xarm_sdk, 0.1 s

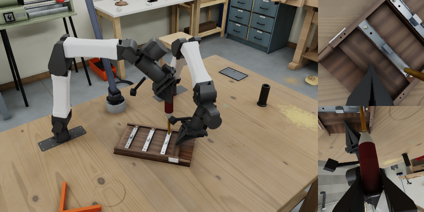R 343 70 207, 43 56 -70, -80 60 -1, 35. L 411 62 30, -11 -40 -91, -97 26 0, 0. Camera 1027 -464 782, -67 47 -58, 59 81 -2
right.set_servo_cartesian([343.2, 70.2, 207.0, -179.4, 45.2, -126.4])
right.set_gripper_position(395)
left.set_servo_cartesian([411.3, 61.9, 30.1, 179.8, -24.2, -104.8])
left.set_gripper_position(0)

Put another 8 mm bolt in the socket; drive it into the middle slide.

right.set_servo_cartesian([343.7, 70.9, 207.6, -179.4, 44.9, -126.4])
right.set_gripper_position(339)
left.set_servo_cartesian([411.3, 61.9, 30.0, 179.8, -24.1, -104.9])
